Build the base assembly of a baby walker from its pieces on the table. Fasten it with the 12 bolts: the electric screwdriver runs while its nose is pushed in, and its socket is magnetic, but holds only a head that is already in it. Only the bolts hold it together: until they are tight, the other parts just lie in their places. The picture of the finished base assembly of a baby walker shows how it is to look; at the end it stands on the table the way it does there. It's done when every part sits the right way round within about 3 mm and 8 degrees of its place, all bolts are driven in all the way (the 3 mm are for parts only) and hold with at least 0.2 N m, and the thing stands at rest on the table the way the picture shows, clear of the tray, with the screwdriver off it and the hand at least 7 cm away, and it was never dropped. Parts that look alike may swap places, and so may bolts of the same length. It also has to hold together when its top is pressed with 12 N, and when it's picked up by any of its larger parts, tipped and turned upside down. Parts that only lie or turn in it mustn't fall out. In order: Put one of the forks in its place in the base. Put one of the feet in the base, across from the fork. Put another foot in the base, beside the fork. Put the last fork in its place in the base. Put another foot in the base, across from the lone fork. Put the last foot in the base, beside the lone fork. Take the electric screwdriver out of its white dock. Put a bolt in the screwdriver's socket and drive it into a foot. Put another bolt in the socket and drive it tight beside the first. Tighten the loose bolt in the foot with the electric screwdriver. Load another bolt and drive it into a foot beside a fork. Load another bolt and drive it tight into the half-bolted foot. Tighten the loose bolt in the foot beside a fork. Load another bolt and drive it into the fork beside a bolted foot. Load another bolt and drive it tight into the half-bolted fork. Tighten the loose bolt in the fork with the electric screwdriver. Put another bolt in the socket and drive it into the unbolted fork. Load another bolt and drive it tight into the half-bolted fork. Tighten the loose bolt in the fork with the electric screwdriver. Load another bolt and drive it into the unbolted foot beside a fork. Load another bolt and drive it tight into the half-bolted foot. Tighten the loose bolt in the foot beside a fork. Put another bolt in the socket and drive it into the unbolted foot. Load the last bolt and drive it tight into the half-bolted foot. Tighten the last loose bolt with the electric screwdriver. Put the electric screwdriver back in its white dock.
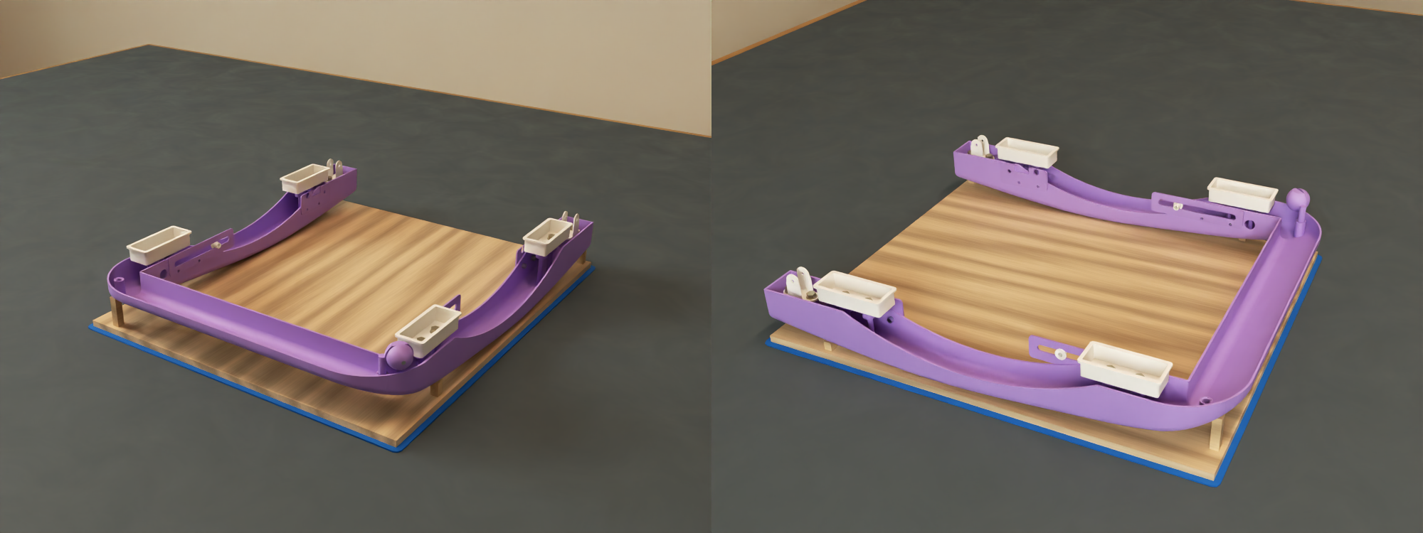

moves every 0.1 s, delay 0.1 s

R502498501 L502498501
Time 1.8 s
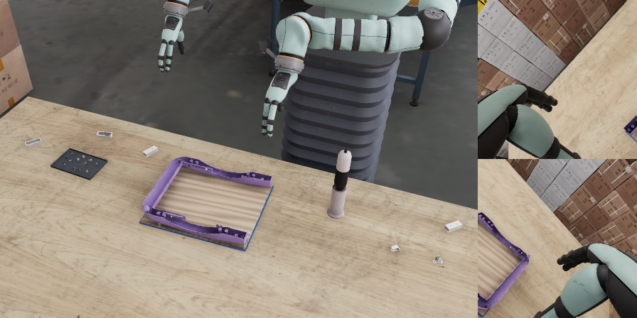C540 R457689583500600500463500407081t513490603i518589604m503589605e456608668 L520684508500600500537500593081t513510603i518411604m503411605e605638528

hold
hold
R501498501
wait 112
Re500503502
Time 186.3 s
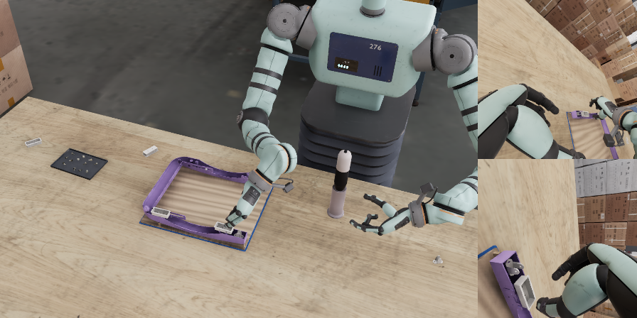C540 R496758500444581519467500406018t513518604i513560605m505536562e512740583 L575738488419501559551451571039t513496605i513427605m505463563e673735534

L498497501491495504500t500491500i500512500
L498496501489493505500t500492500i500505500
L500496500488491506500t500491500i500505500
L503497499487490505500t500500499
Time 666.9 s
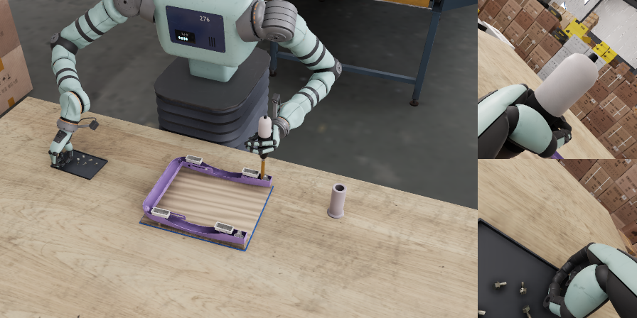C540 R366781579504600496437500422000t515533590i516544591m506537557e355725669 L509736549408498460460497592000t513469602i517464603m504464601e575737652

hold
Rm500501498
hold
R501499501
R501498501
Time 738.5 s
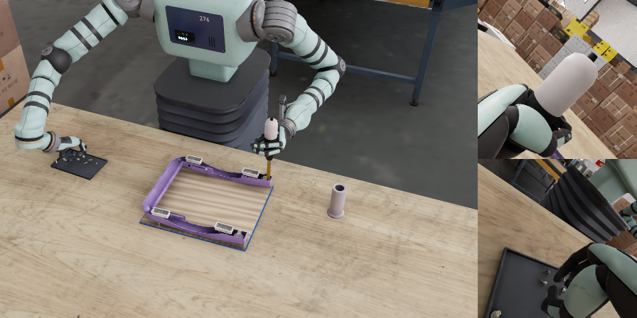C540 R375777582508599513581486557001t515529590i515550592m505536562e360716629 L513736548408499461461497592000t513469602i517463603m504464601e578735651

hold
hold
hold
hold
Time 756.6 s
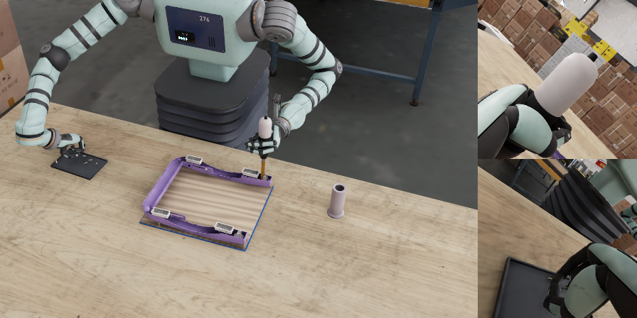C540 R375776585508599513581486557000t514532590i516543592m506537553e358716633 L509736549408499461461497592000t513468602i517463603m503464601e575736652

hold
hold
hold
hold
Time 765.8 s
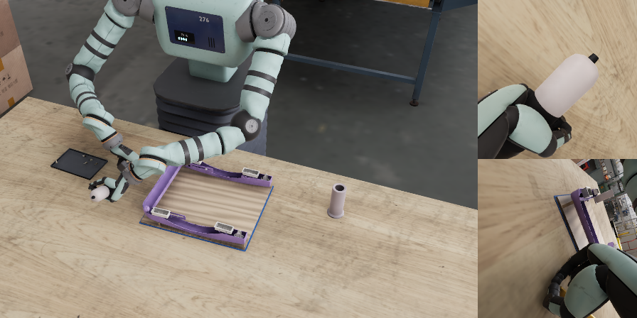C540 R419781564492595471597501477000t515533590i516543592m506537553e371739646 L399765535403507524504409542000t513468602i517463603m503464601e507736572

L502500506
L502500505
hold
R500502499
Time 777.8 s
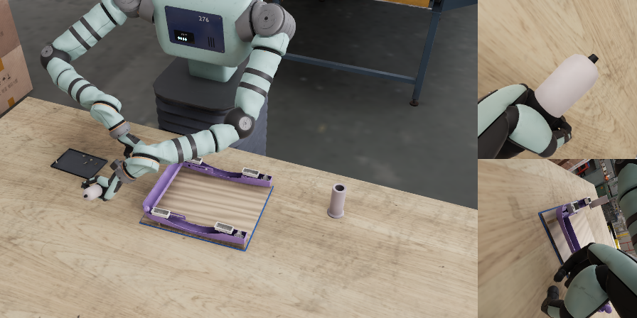C540 R425772566492595470597501477002t515529590i515551592m505536562e358718635 L395762534403506523504409542000t513468602i517463603m503464601e502733572

Re495461477
R501498501e499472483
hold
hold
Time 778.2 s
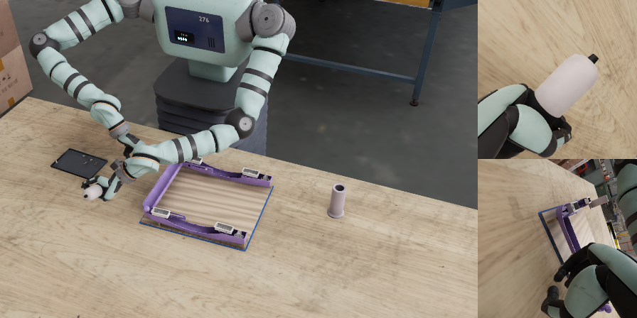C540 R425772566492595470597501477002t515529590i515551592m505536562e355702627 L395762534403506523504409542000t513468602i517463603m503464601e502733572

hold
hold
hold
hold
hold
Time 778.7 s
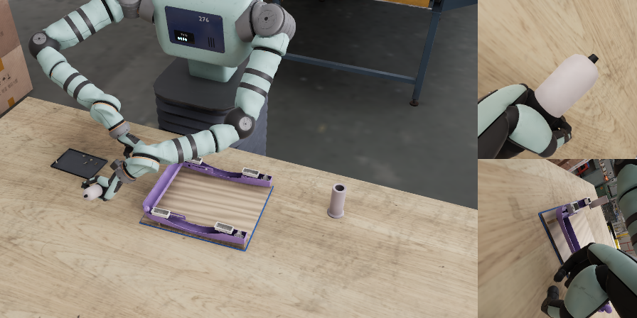C540 R425772566492595471597501477002t515529590i515551592m505536562e355702626 L395762534403506523504409542000t513468602i517463603m503464601e502733572

hold
hold
hold
hold
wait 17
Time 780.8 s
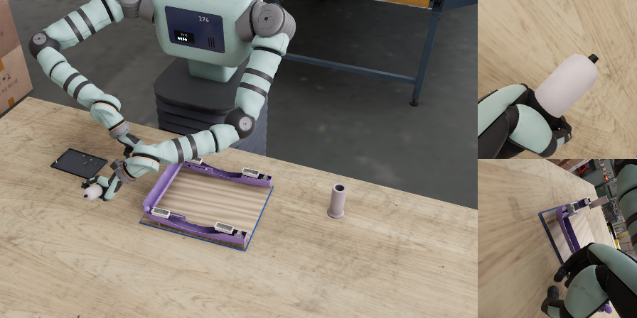C540 R425772566492595471597501477002t515529590i515551592m505536562e355702626 L395762534403506523504409542000t513468602i517463603m503464601e502733572

hold
hold
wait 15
R502496501500501500500 L501496500
R504493499501502499500 L501494498
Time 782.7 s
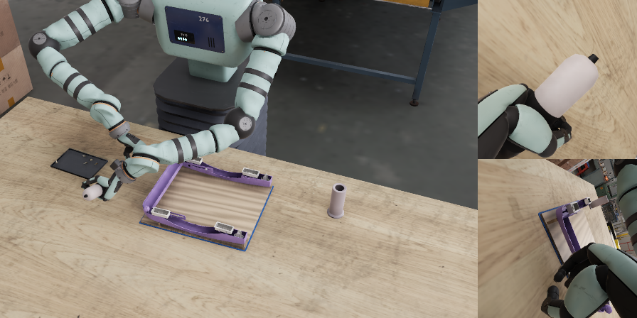C540 R425772566492595471597501477002t515529590i515551592m505536562e355702626 L395762534403506523504409542000t513468602i517463603m503464601e502733572

R507488495501504498500 L503492496499500499500
R510482491501506498500 L507488494497499499500
R513477488502507497500 L514481492495498500500
R515473484502509497500 L521475490494497500500e522499490
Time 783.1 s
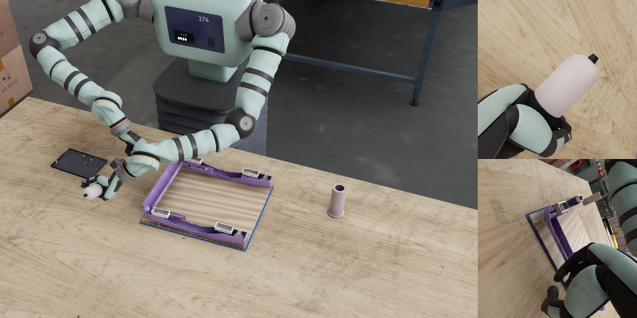C540 R428768564493596473596499472002t515529590i515551592m505536562e356701625 L396760532403507523503410543000t513468602i517463603m503464601e503732570

R515471482501510497500 L529470488491496500500
R515472481501510496500 L535468487489495500500
R515474480502510496500 L537467487488494499500
R515477480502511496500 L537468487488494499500
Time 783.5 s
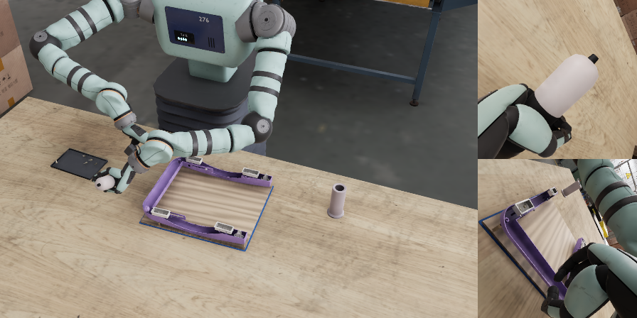C540 R434756556494597476591495458002t515529590i515551592m505536562e359698618 L407748526402510515500417555000t513468602i517463603m503464601e516733567

R516482480502511495500 L539472486487494500500
R517486478501512495500 L542476485487494500500
R517488478501512496500 L543479486486494500500
R517489478502512496500 L544481486485493499500
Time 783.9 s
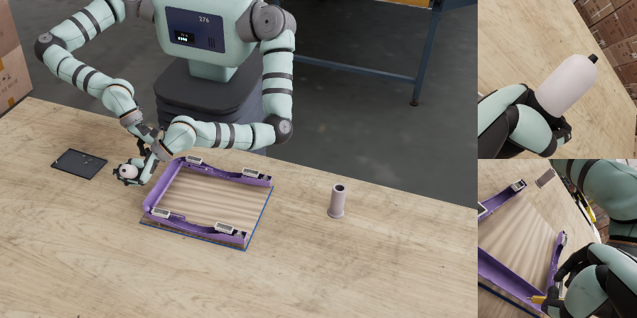C540 R441749546497598481581491443002t515529590i515551592m505536562e365696611 L425736519401512503494429570000t513468602i517463603m503464601e530734567

R516489478502512495500 L545482485485493499500e533500507
R516489479501512495500 L544484484486493500500
R516490479501512496500 L544485484485493500500
R516490478501512496500 L545485483485493499500e530498511
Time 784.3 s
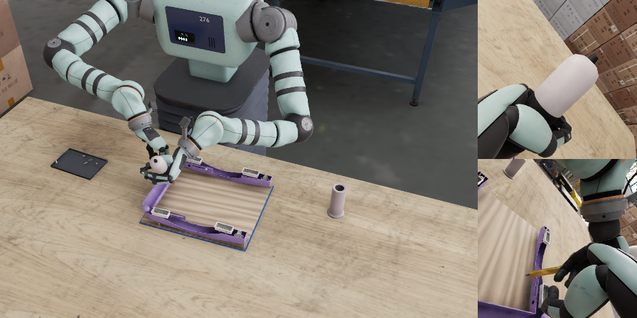C540 R448744536501599484569488428002t515529590i515551592m505536562e373697604 L444729511401512490485446583000t513468602i517463603m503464601e545735570

R516490478501512495500 L545486483485493499500
R516491479501512495500 L545488484485492500500e527499514
R515493479501512496500 L545493483485492500500
R514497479501512496500 L544497483485493500500
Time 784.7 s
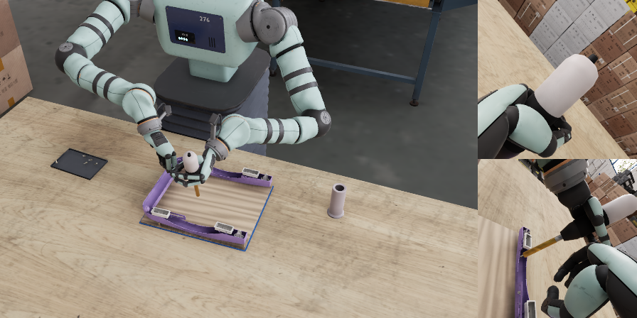C540 R457740524506599487552486415002t515529590i515551592m505536562e386696596 L467723502403508475474468591000t513468602i517463603m503464601e561734578

R515502480501511495500 L544503484485493499500i498520487
R516507480501511495500 L543508486486492499500t507482493
R515510479501512496500 L537510489488493500500
R514511480501512496500 L529511492490495500500
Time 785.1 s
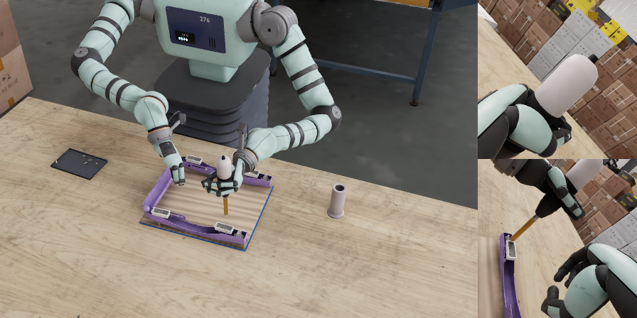C540 R463742516510599489537486408002t515529590i515551592m505536562e396698593 L484725495406503466466486593000t513468602i517463603m503464601e565737585

R513510483501510496500 L519509494493497500500
R510507487501508497500 L510507497496498500500
R506504491500506498500 L503504499
R503502496 L499501501
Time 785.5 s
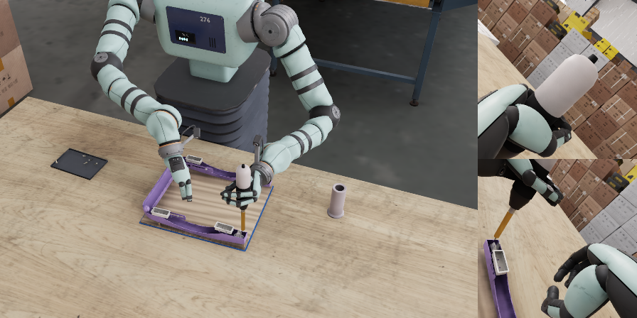C540 R469747507514599491522488403002t515529590i515551592m505536562e409700591 L494730492408498461461497592000t513468602i517463603m503464601e565741591

R501500500499501500500
hold
hold
hold
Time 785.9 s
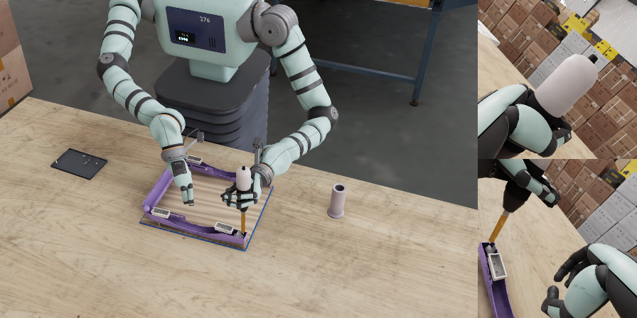C540 R470748506515598490519487403002t515529590i515551592m505536562e412700591 L494731492408498461461497592000t513468602i517463603m503464601e564741592

hold
hold
hold
hold
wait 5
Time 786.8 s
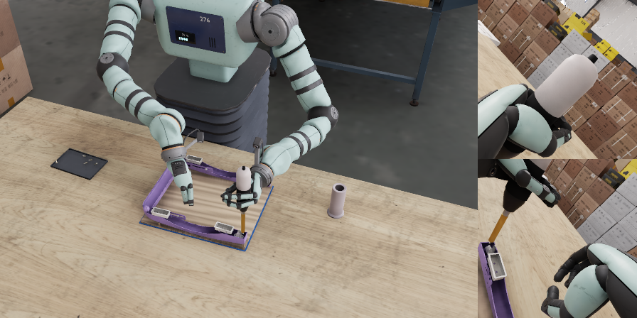C540 R470748506515598490519487403002t515529590i515551592m505536562e412700591 L494731492408498461461497592000t513468602i517463603m503464601e564741592

hold
hold
Li498521486
hold
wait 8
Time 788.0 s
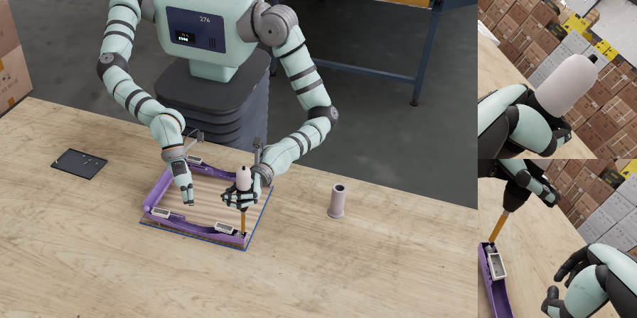C540 R470748506515598490519487403002t515529590i515551592m505536562e412700591 L494731492408498461461497592000t513468602i517463603m503464601e564741592

hold
hold
hold
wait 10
L499498501
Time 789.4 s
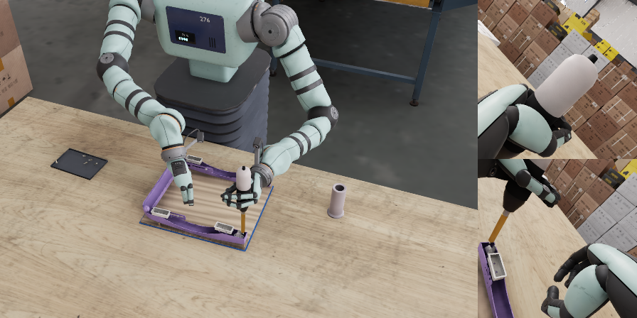C540 R470748506515598490519487403002t515529590i515551592m505536562e412700591 L494731492408498461461497592000t513468602i517463603m503464601e564741592

L499499501
L499500501
L499501501
L499502501
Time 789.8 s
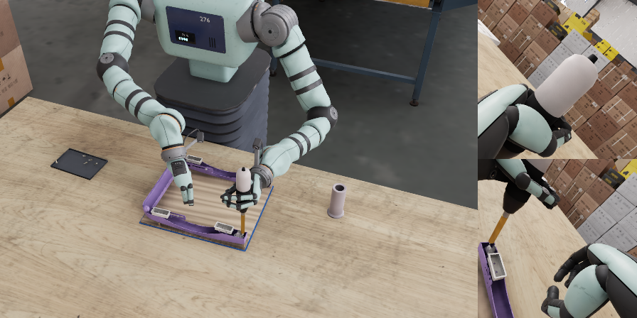C540 R470748506515598490519487403002t515529590i515551592m505536562e412700591 L494732491408498461461497592000t513468602i517463603m503464601e564742592

L499502501
hold
L499499502
hold
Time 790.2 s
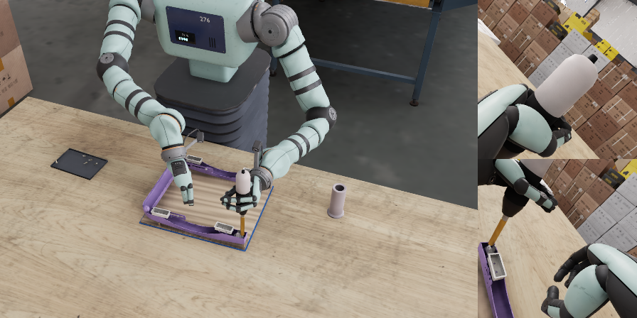C540 R470748506515598490519487403002t515529590i515551592m505536562e412700591 L494733491408498461461497592000t513468602i517463603m503464601e563742592

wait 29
L499498502
L499500502
L498501503
hold
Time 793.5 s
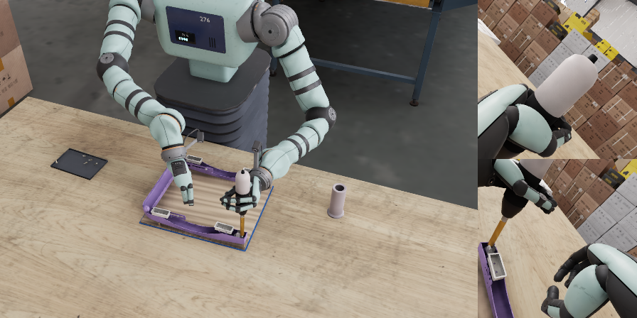C540 R470748506515598490519487403002t515529590i515551592m505536562e412700591 L493734492408498461461497592000t513468602i517463603m503464601e562743592

L499500502
L501500501
hold
L501499500
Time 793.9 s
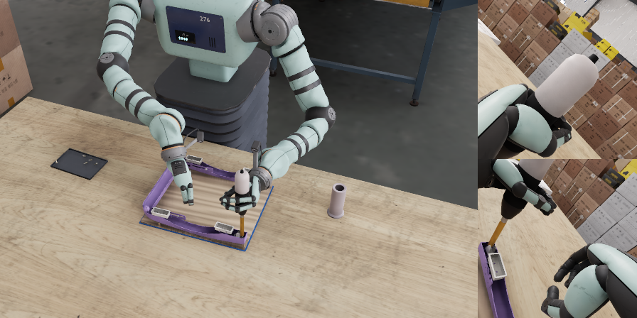C540 R470748506515598490519487403002t515529590i515551592m505536562e412700591 L493734492408499461461497592000t513468602i517463603m503464601e563743592

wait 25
Li498521487
hold
L500498502
hold
L500497501
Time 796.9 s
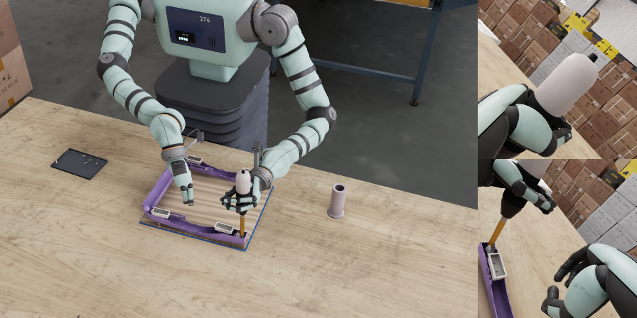C540 R470748506515598490519487403002t515529590i515551592m505536562e412700591 L494734492408499461461497592000t513468602i517462604m503464601e563742592

L500496501t506483493
L499496502
hold
hold
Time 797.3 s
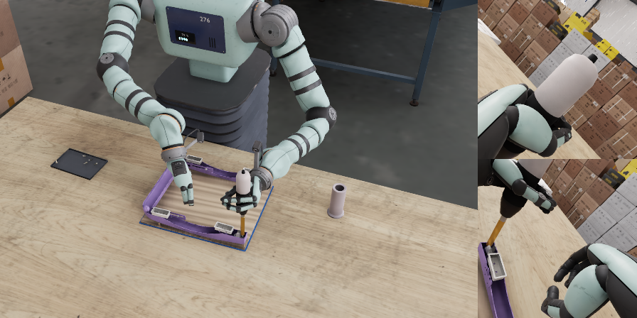C540 R470748506515598490519487403002t515529590i515551592m505536562e412700591 L494734492408498461461497592000t513468602i517462604m503464601e563743592

hold
hold
hold
hold
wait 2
